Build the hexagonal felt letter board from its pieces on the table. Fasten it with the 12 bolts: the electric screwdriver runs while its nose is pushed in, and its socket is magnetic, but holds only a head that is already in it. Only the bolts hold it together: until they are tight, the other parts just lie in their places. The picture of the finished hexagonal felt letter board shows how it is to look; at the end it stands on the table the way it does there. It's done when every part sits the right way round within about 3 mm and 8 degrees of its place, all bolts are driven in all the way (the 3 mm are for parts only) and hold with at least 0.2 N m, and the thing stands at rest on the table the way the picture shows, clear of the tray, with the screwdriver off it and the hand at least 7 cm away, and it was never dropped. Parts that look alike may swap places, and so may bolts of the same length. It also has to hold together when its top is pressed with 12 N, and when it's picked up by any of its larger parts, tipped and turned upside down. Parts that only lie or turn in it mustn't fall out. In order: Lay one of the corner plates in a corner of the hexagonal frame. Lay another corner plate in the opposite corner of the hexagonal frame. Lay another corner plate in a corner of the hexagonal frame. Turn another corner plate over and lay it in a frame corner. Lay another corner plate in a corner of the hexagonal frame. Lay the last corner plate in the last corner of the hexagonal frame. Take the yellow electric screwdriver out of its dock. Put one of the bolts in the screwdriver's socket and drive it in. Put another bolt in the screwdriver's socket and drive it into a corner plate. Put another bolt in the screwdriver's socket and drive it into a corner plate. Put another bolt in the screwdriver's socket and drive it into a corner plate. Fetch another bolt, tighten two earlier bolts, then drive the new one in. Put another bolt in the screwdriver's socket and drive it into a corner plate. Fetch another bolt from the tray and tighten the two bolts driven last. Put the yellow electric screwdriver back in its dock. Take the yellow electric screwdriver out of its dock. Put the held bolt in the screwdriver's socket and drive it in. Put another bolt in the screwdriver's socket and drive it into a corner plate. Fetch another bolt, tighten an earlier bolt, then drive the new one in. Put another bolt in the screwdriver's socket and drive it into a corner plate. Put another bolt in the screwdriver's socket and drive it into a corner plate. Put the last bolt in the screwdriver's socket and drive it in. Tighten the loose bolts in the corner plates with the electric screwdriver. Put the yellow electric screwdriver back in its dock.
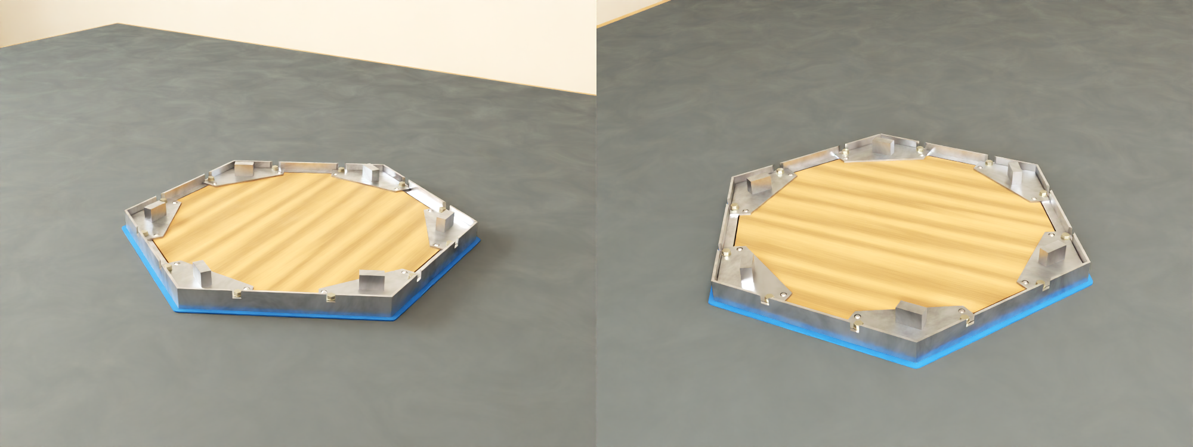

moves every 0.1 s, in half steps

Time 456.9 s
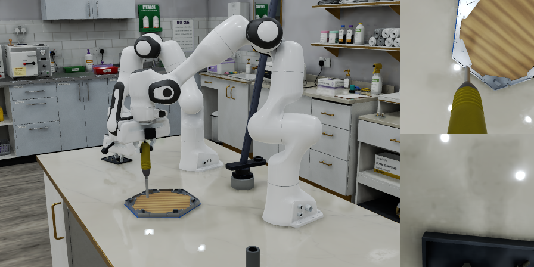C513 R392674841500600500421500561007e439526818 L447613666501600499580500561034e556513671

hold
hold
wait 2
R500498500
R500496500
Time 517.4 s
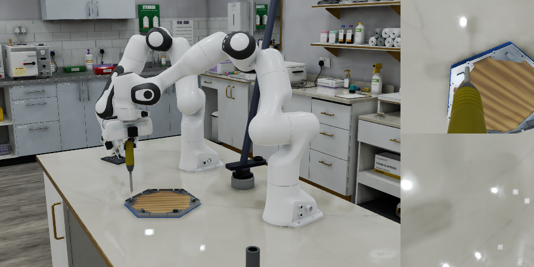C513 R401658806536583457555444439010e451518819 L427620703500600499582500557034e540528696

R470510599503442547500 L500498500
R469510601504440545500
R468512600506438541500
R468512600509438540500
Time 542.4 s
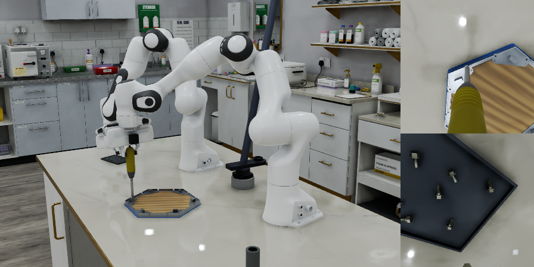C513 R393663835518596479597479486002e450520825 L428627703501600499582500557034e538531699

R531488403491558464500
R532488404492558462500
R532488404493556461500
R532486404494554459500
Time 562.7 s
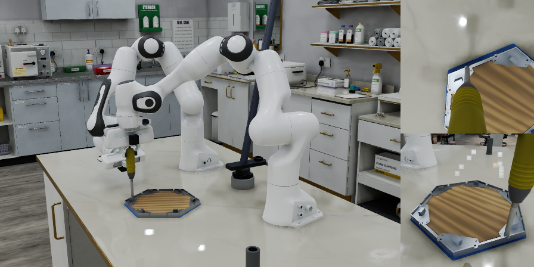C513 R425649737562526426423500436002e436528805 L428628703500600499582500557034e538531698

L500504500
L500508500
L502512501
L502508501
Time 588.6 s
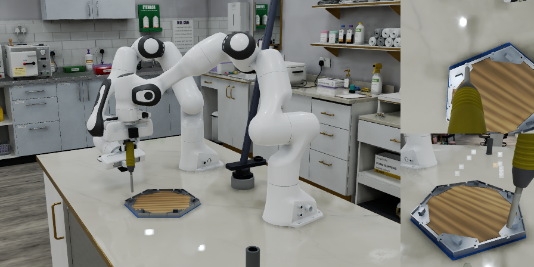C513 R425649737562526426423500436002e436528805 L428621704500600499582500557034e540529697

hold
hold
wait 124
L500496500
R500498500498500499500 L499492506
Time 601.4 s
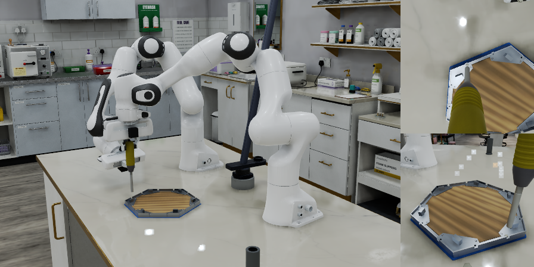C513 R425649737562526426423500436002e436528805 L428620703501600499582500557034e540529697

R501494498496500498500 L497486514
R501490498495500497500 L496476530500502500500
R500488500496500496500 L496464543e504496496
R500490500496500496500 L496452556500504500500
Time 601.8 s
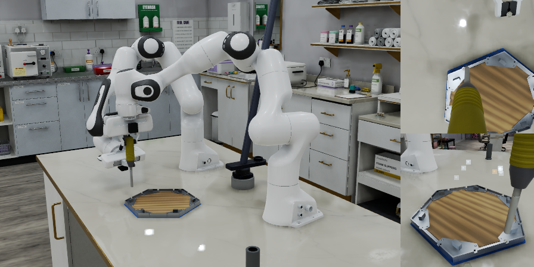C513 R425647736562522425423500436002e436528806 L427616709501600499583500556034e540528697

R500492500 L495444564
R500496500496500498500 L495440572500504500500
R500498500 L494438573
L494442571502504501500
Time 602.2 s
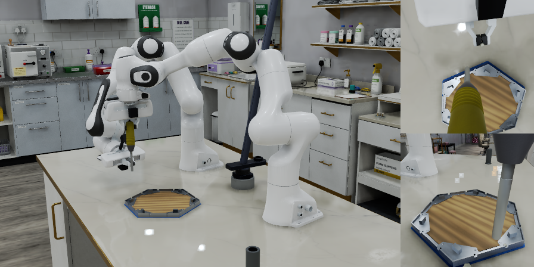C513 R425646736563520425423500436002e436529806 L426603724500600499584500555034e541529699

L494450566
L494464553500502500500
L496478538
L497490523
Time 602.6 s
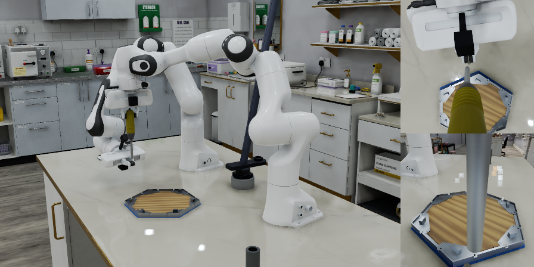C513 R425646736563520425423500436002e436529806 L425595736500600499585500553034e539532701

L498500513
hold
hold
hold
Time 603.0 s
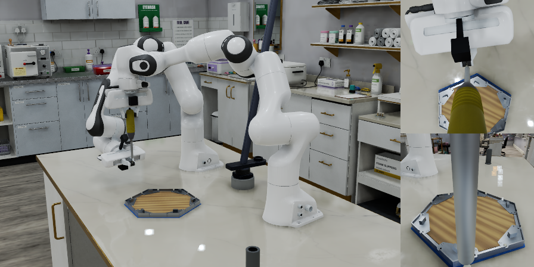C513 R425646736563520424423500436002e436529806 L424595738500600499585500553034e539533702

hold
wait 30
L500502500
L501506498
L501508498
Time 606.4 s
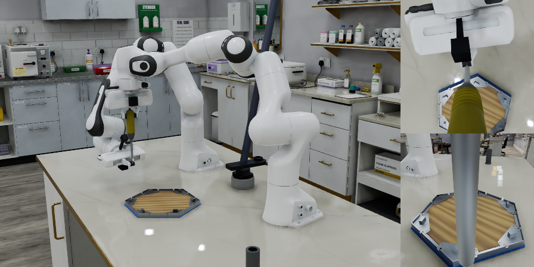C513 R425646736563520424423500436002e436529806 L425596737500600499585500553034e539533702

L501506498
L500504500
L499504502
hold
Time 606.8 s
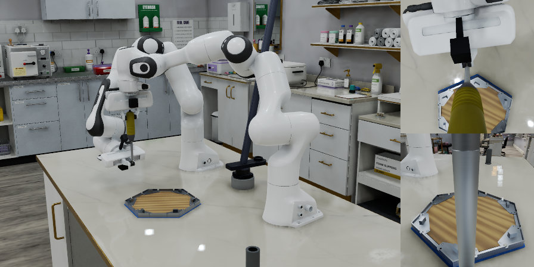C513 R425646736563520424423500436002e436529806 L425598737500600499585500553034e539533703

L500502500
hold
hold
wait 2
L499500497
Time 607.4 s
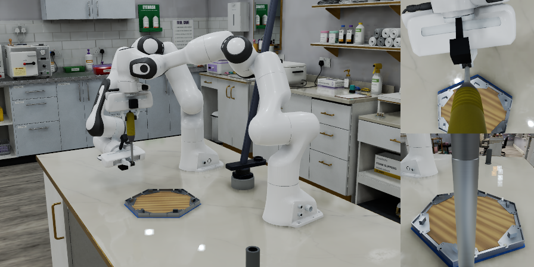C513 R425646736563520424423500436002e436529806 L425598737500600499585500553034e539533703

hold
L500500500
hold
L500500500
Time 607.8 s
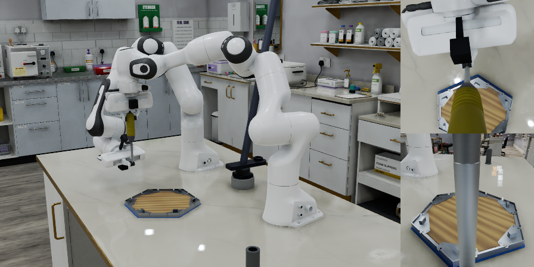C513 R425646736563520425423500436002e436529806 L425599737500600499585501553034e539534703

L500502500
hold
hold
hold
hold
hold
hold
R500498500
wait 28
R500500500500500500515
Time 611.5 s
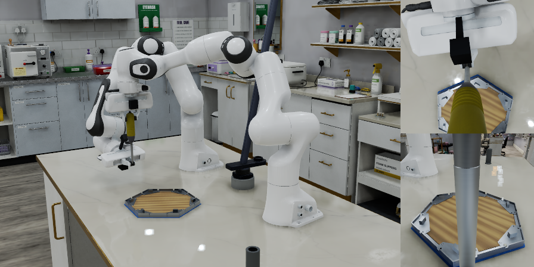C513 R425646736563520425423500436002e436529806 L425599737500600499585500553034e539534703

R500500500500500500508
hold
hold
hold
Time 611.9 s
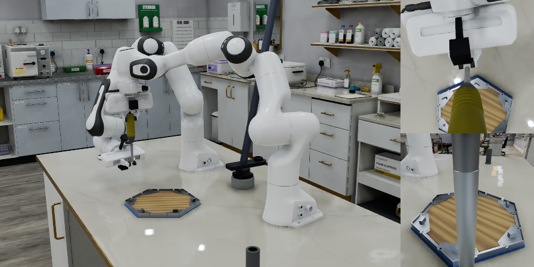C513 R425646736563520425423500436017e436528806 L425599737500600499585500553034e539534703

hold
hold
hold
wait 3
R499500502 L500496500
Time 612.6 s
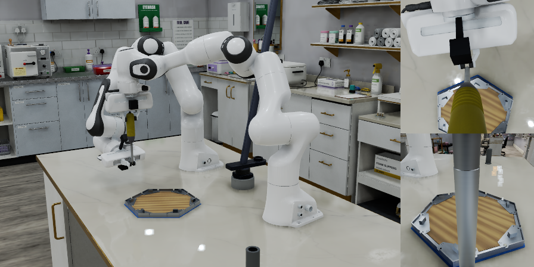C513 R425646736563520425423500436010e436529806 L425599737500600499585500553034e539534703

R495502506 L500492500
R487504516501500503500 L500490496
R484506528501498507500 L501488489
R478508545498496517500 L502494474
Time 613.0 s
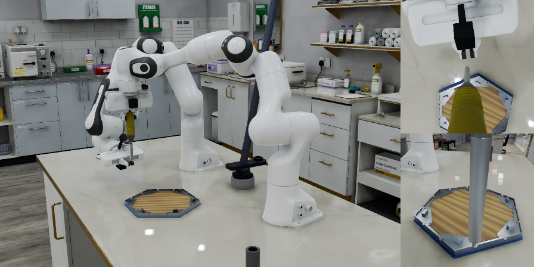C513 R422647741562522425424496435010e436529807 L425597736500600499585501553034e539533702

R473510563496494530500 L503504459
R469512580496490543500 L502518438e507478477
R469514594498484553500 L503528423
R469514601498480557500 L504534412500500500500
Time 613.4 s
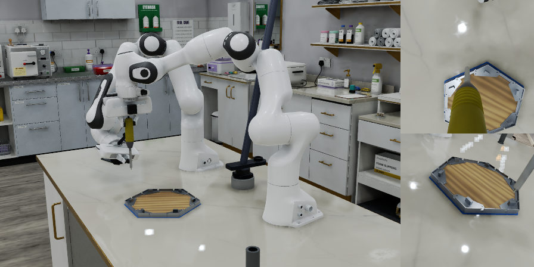C513 R416650759558541430436470429010e440525811 L425602721500600500585500553034e541529698

R469514601500476558500 L506536413
R471514602501474556500 L504536412
R470516599502470555500 L505536411
R470516599504468554500 L504538412
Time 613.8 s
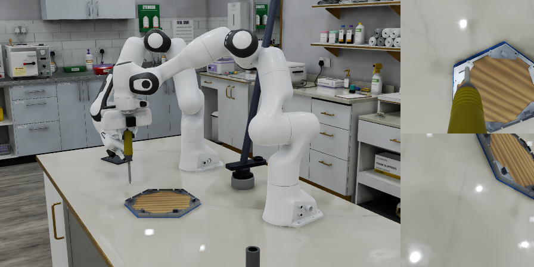C513 R409654781549563440469448420010e447520815 L426611702500600500585500552034e541526694

R470516599505464552500 L503538419
R470514604506462550500 L503534432
R470514604507460548500 L505530446
R469514603510458547500 L503524468
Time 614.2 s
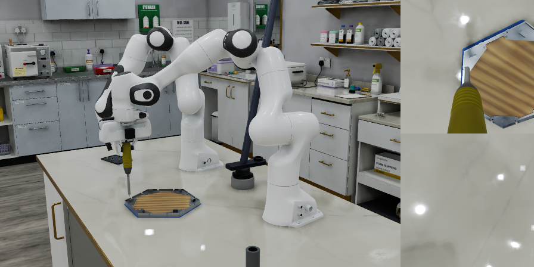C513 R402656804537581455514448416010e452518818 L427619688500600500585500553034e539526691

R471514602512458544500 L500516482e494500495
R472514600513456540500 L501506494
R469514601516454539500
R467514602519452538500
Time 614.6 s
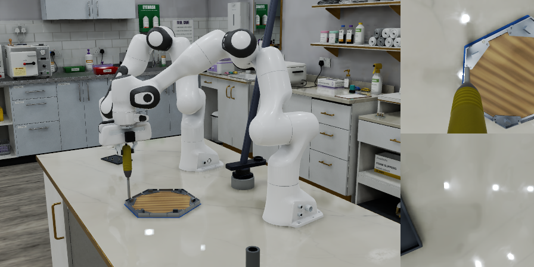C513 R396660826522594474556466424010e453518821 L427620687500600499585500553034e538526691

R467512602521452535500
R468514598521452530500
R470516595521454529500
R476520580520460523500
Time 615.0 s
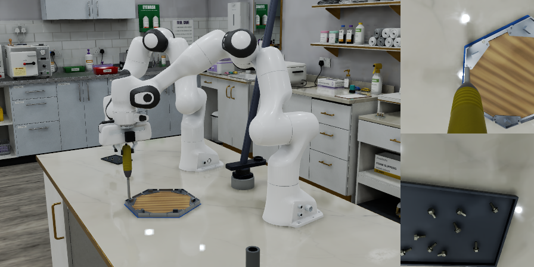C513 R389662847506600493584491447010e450519825 L427620687500600499585500553034e538526691

R481522560517470515500
R488520537511482510500
R495514518506492505500
R497510505
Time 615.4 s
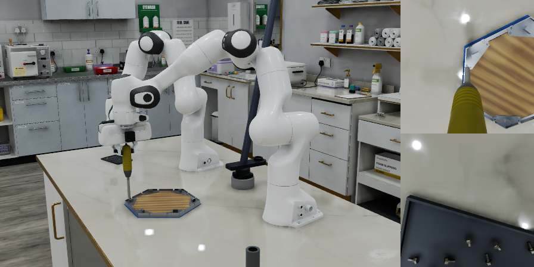C513 R387666854500600500591499457010e446522829 L427620687500600499585500553034e538526691

R499504502502500501500
hold
hold
hold
hold
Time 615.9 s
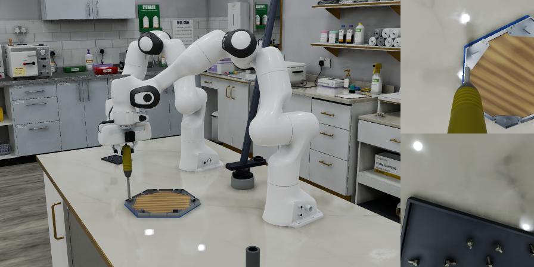C513 R387666854500600500590500457010e446523829 L427620687500600499585500553034e538526691

hold
hold
hold
hold
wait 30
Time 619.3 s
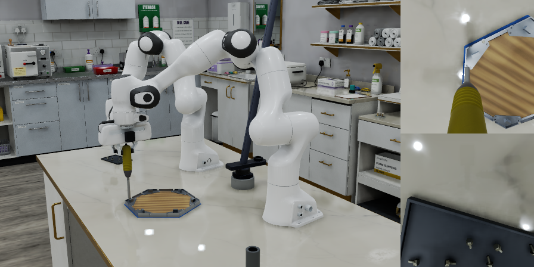C513 R387666854500600500590500457010e445523828 L427620687500600499585500553034e538526691

hold
hold
hold
hold
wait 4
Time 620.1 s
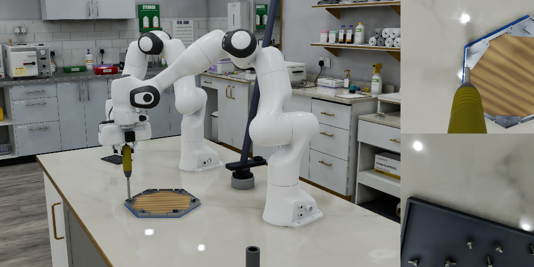C513 R387666854500600500590500457010e445523828 L427620687500600499585500553034e538526691

hold
hold
hold
hold
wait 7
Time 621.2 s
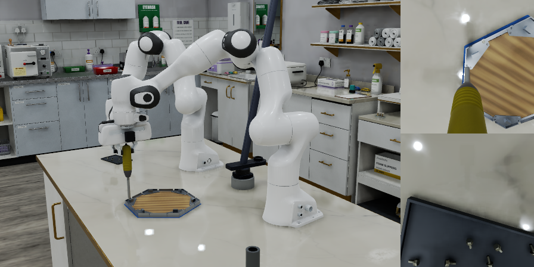C513 R387666854500600500590500457010e445523828 L427620687500600499585500553034e538526691

hold
hold
hold
hold
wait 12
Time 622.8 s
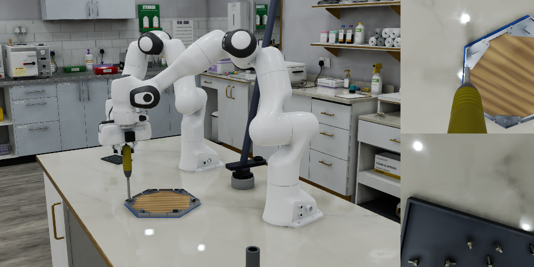C513 R387666854500600500590500457010e445523828 L427620687500600499585500553034e538526691

hold
hold
hold
hold
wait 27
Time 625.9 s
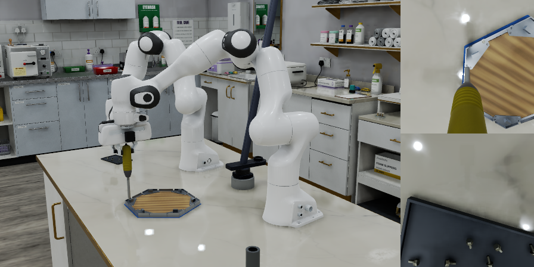C513 R387666854500600500590500457010e445523828 L427620687500600499585500553034e538526691

hold
hold
hold
hold
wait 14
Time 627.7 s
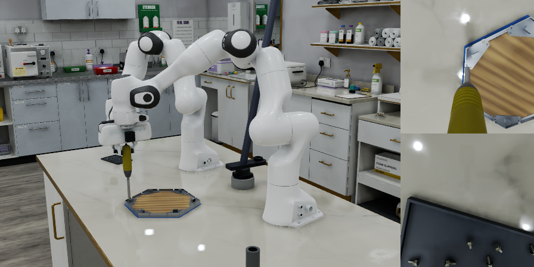C513 R387666854500600500590500457010e445523828 L427620687500600499585500553034e538526691

hold
hold
hold
hold
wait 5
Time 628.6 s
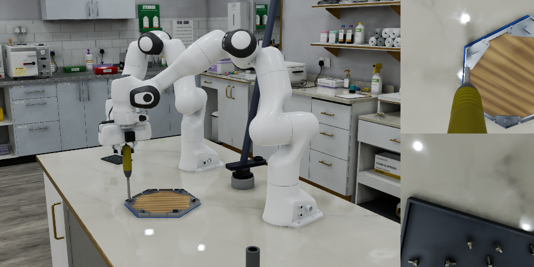C513 R387666854500600500590500457010e445523828 L427620687500600499585500553034e538526691

hold
hold
hold
hold
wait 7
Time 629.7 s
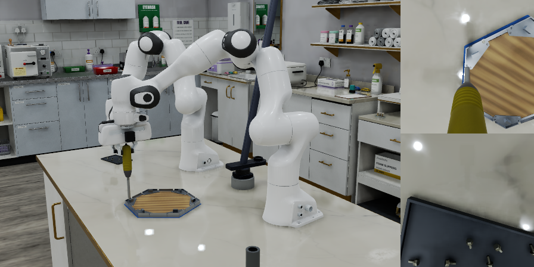C513 R387666854500600500590500457010e445523828 L427620687500600499585500553034e538526691

hold
hold
hold
hold
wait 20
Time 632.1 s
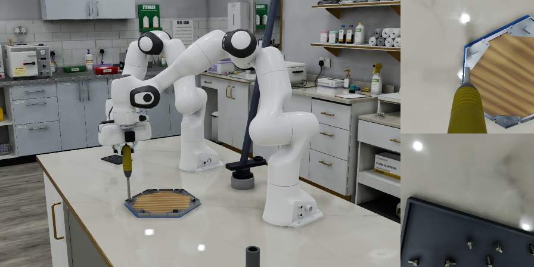C513 R387666854500600500590500457010e445523828 L427620687500600499585500553034e538526691

hold
hold
hold
hold
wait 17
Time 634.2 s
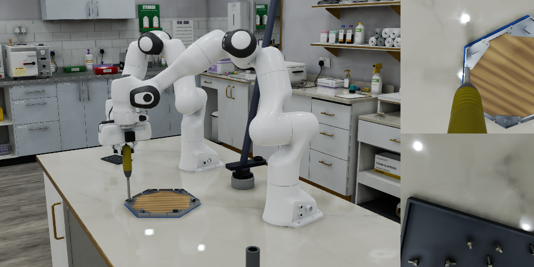C513 R387666854500600500590500457010e445523828 L427620687500600499585500553034e538526691

hold
hold
hold
hold
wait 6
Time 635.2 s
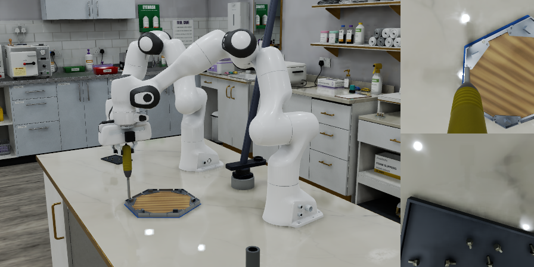C513 R387666854500600500590500457010e445523828 L427620687500600499585500553034e538526691

hold
hold
hold
hold
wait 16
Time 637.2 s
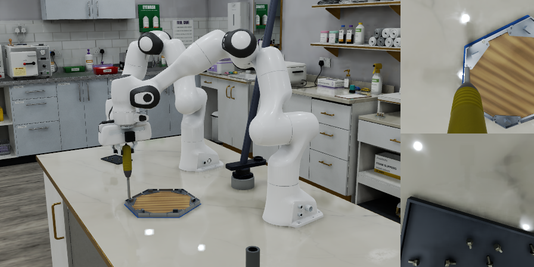C513 R387666854500600500590500457010e445523828 L427620687500600499585500553034e538526691

hold
hold
hold
hold
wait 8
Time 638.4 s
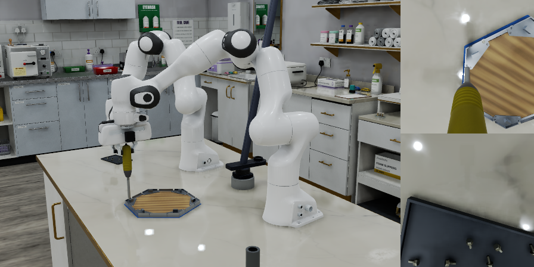C513 R387666854500600500590500457010e445523828 L427620687500600499585500553034e538526691

hold
hold
hold
hold
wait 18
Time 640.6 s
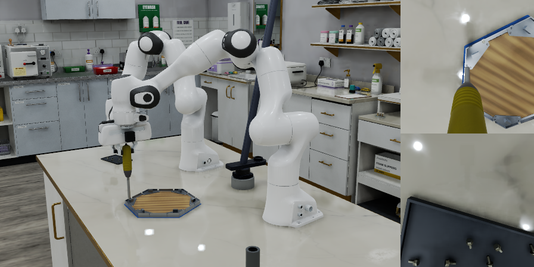C513 R387666854500600500590500457010e445523828 L427620687500600499585500553034e538526691

hold
hold
hold
hold
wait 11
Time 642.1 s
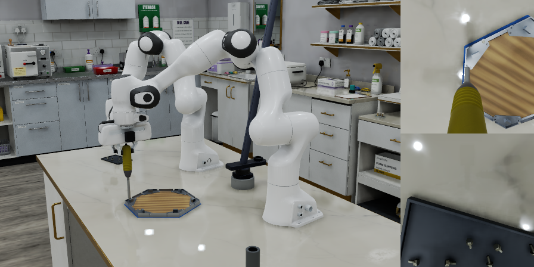C513 R387666854500600500590500457010e445523828 L427620687500600499585500553034e538526691

hold
hold
hold
hold
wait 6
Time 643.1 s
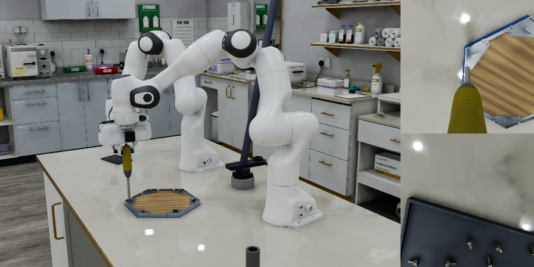C513 R387666854500600500590500457010e445523828 L427620687500600499585500553034e538526691

hold
hold
hold
hold
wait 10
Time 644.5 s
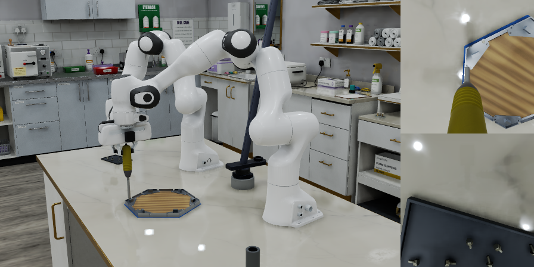C513 R387666854500600500590500457010e445523828 L427620687500600499585500553034e538526691

hold
hold
hold
hold
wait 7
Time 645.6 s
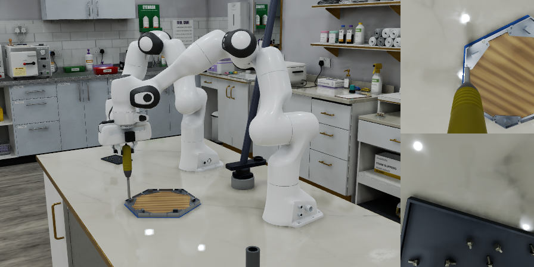C513 R387666854500600500590500457010e445523828 L427620687500600499585500553034e538526691

hold
hold
hold
hold
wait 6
